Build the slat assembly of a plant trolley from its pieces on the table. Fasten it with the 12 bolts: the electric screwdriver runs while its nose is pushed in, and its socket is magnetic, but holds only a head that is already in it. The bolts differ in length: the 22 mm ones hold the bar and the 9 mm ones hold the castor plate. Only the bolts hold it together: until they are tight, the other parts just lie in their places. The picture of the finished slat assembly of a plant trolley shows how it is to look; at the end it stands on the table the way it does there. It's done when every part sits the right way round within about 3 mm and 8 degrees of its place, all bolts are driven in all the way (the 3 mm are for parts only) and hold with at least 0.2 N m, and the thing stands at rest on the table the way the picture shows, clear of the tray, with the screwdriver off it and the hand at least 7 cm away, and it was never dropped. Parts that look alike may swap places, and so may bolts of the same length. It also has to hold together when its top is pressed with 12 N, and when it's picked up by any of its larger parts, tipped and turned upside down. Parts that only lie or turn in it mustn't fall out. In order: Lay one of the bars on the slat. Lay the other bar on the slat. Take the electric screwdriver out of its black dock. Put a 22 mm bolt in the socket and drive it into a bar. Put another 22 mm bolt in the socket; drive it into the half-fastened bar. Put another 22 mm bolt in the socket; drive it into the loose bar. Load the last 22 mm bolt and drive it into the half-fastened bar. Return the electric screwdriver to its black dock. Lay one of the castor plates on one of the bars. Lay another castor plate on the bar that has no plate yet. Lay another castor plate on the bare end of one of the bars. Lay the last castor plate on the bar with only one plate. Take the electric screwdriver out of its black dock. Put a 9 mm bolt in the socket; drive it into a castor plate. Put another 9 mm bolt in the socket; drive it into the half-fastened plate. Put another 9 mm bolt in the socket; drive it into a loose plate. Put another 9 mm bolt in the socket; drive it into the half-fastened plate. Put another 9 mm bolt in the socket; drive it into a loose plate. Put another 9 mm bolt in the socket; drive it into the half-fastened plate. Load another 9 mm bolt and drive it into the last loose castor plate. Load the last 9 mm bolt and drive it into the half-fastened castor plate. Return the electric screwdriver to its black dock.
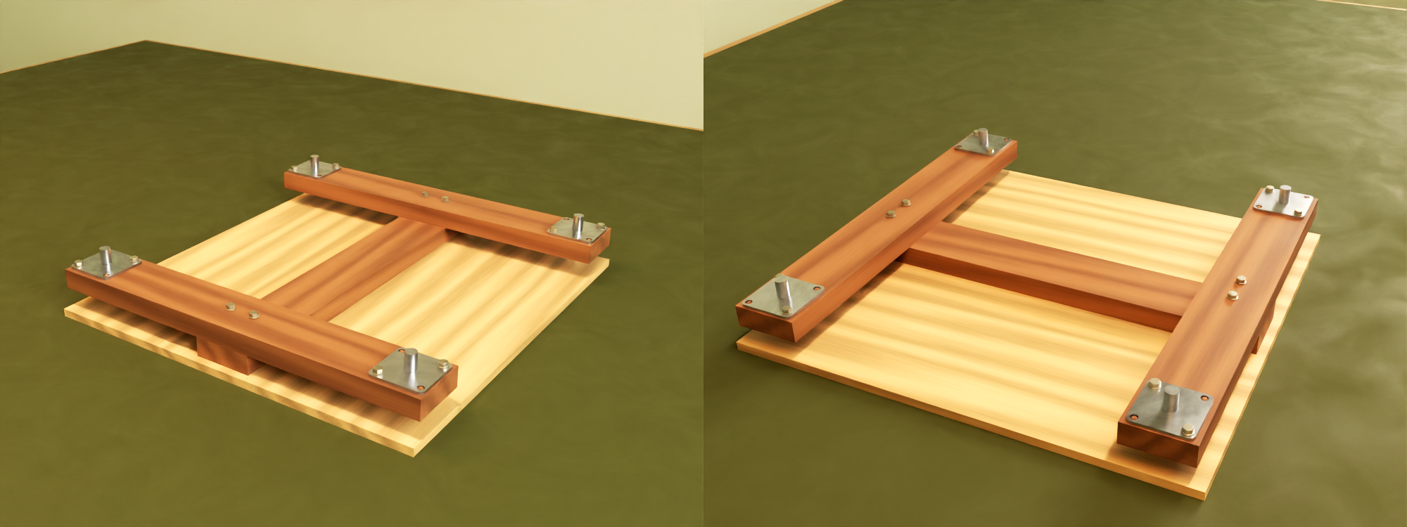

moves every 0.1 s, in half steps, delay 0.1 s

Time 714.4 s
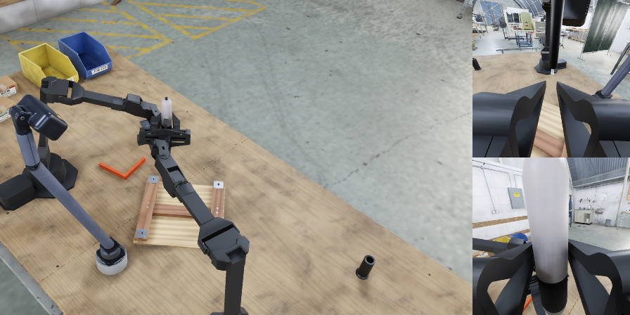C543 R467725529495502600600507505032 L467769524537523410408497461013

R510460485 L472466563504500487506
R510470490507502502500 L476482576515504480500
R514484497506502500500 L483502586526508469500
R521490507506504500500 L493520590545514451500
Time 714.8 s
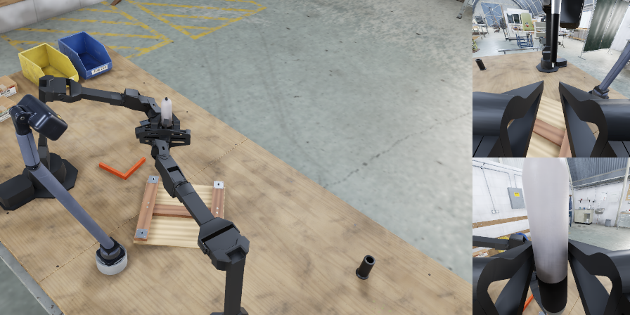C543 R467725529495502600600507505032 L464768532538523410408501461019

R532500519506508500500 L503540592561522439500
R550510535506514500500 L510558594573532429500
R566518548506518500500 L515566599581540425500
R580526557508520500500 L518568608585548427500
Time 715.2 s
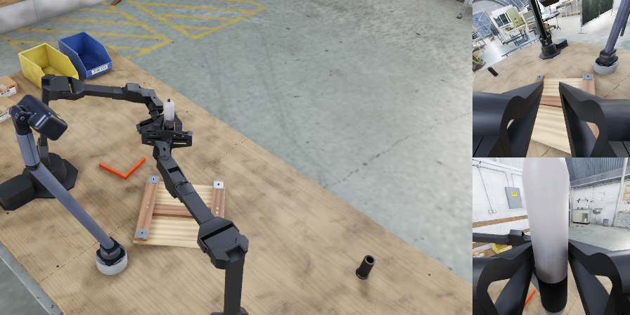C543 R470730532499502600600507501032 L463777547537541416412544483019

R592532561508520500500 L516568618586554428500
R595536561509520497500 L512566622585562432500
R595538558509520497500 L508566626585568435500
R591540557509518497500 L502564632583574442500
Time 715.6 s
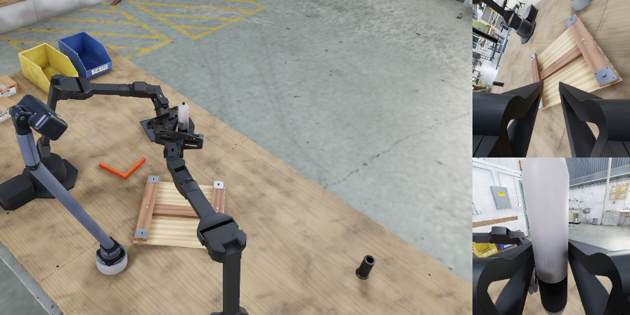C543 R482738541508501600599508492032 L465789562533561428434570529019

R589542555509516497500 L496562637582578446500
R588544554510514496500 L493556643580584453500
R588544551509514497500 L489552647577588459500
R588544546509514497500 L484546651574592467500
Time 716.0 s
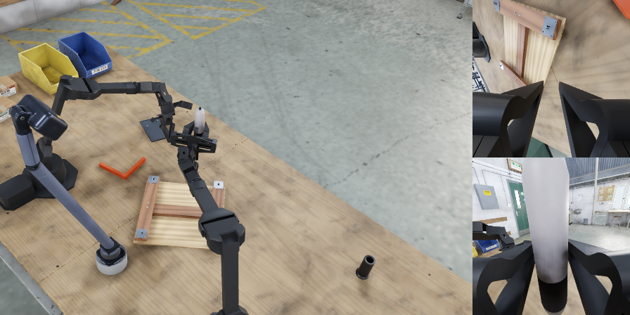C543 R497751552518500598598508482032 L463803585525583449489554583019

R587542538509512497500 L480540652573594474500
R583542531509510497500 L472532655568598481500
R577544528506508497500 L466526655567600489500
R562542521506508497500 L463526652559598495500
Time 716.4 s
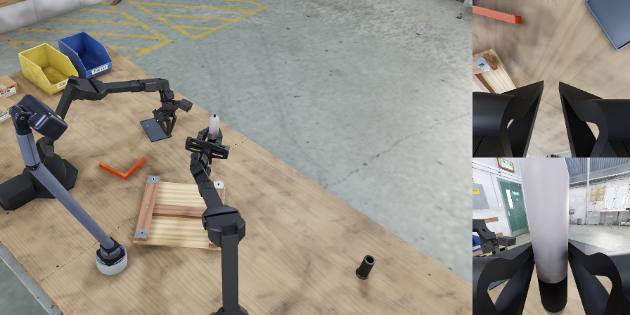C543 R509763559524499597597508476032 L459812608515595472545518587019

R542540512 L465526645554590501500
R515532505 L469530624542574504500
R494522500509498497500 L477532597532556505500
R486510497 L485536562521536505500
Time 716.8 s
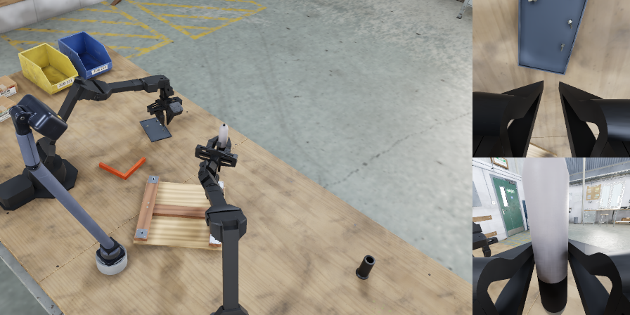C543 R516775562527500596596508473032 L452820628505600493582500557019

R486500497 L491536534513520502500
R486488497 L498528516
R489482497 L498520507
R490476498
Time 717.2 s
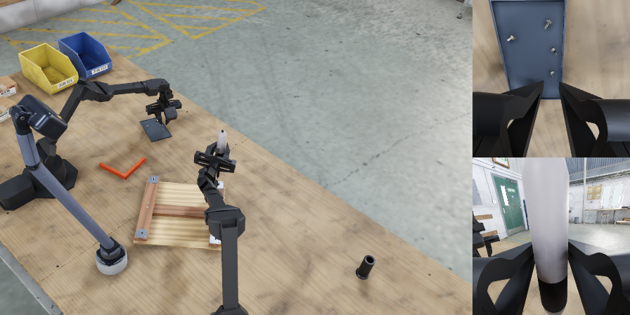C543 R515780561526500597596507474032 L451826633502600499589499546019

R492472497
L500492506
hold
hold
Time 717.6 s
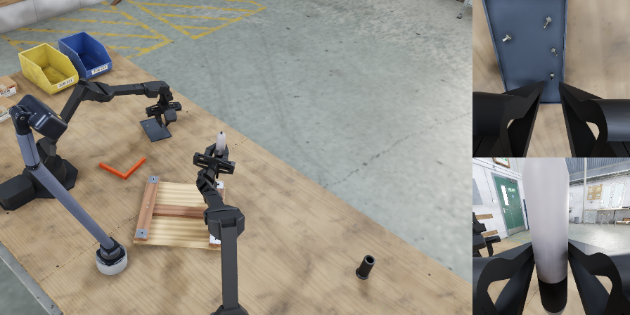C543 R514782561526500597596507474032 L451828634502600499589499546019

hold
R496466499508500500500
hold
hold
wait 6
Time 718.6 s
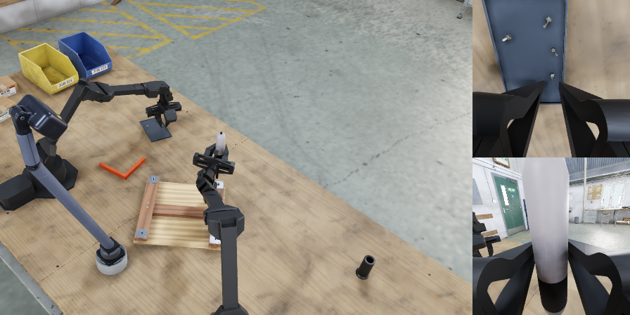C543 R514782561526500597596507474032 L451828634502600499589499546019

hold
hold
hold
hold
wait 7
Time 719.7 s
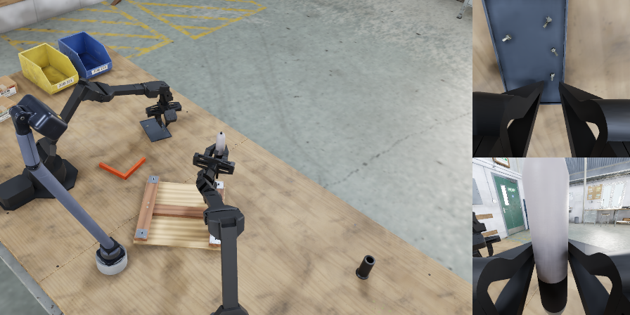C543 R514782561526500597596507474032 L451828634502600499589499546019

hold
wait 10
L501490504501500499490
L503490500
L504494499
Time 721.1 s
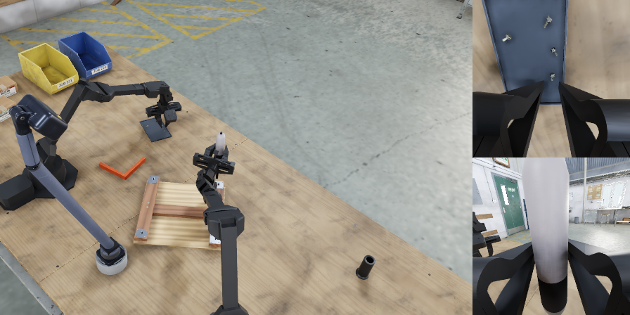C543 R514782561526500597596507474032 L451829634502600499589499546011

L507500499
L507508499
L507514499
L509514497
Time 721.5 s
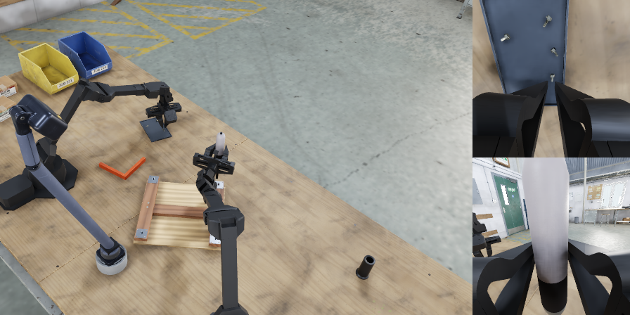C543 R514782561526500597596507474032 L451830634502600499589499546009

L509514497
L509510497
L507508496501500499500
L506504497501498499491
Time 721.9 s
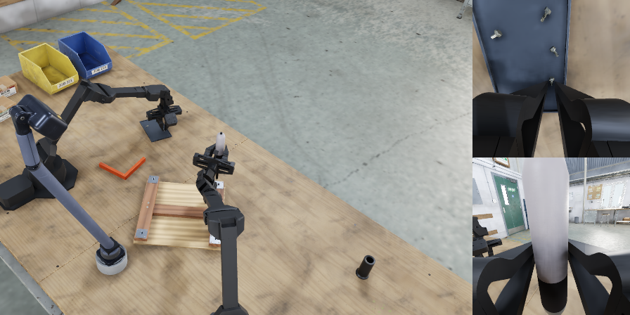C543 R514782561526500597596507474032 L451834633502600499589499546009

R494462500 L506502497
R493462498 L504502496
R493464498
R492466497
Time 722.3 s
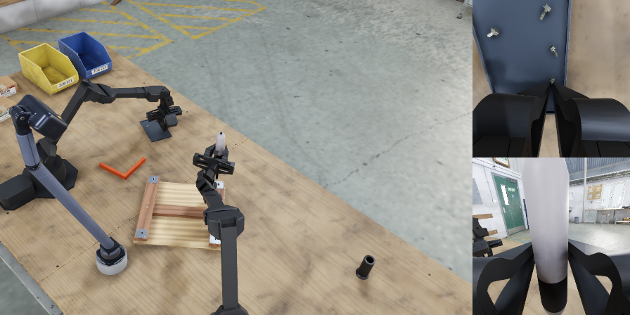C543 R514782561526500597596507474032 L451834633502600499588499547002

R490468498
R490470498
R492472500
R493472498
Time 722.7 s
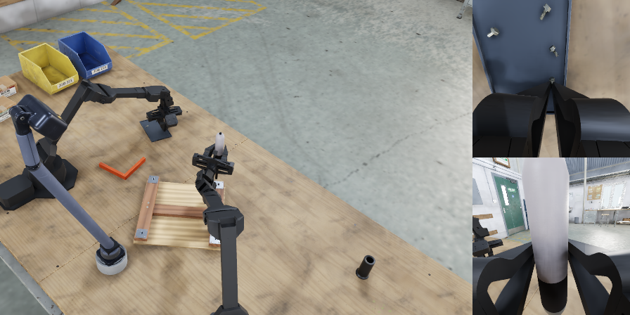C543 R513783561526499597596507474032 L451834633502600499588499547002

hold
R494468500
hold
hold
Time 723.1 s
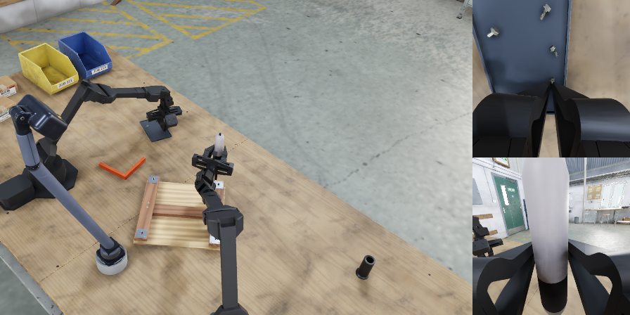C543 R513784561526500597596507474032 L451834633502600499588499547002

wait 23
R493464498
hold
R493466498
hold
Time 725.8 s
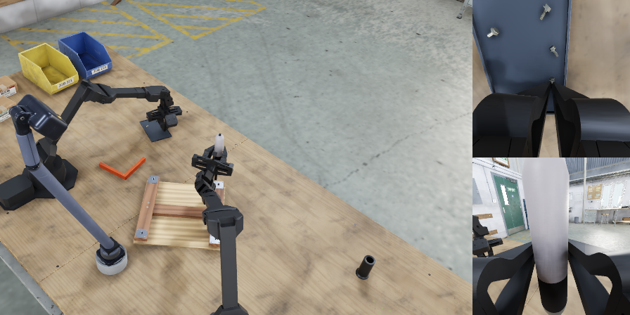C543 R513784561526500597596507474032 L451834633502600500588499547002

R493470498
R493472498
R493474498
R494474500
R494474500
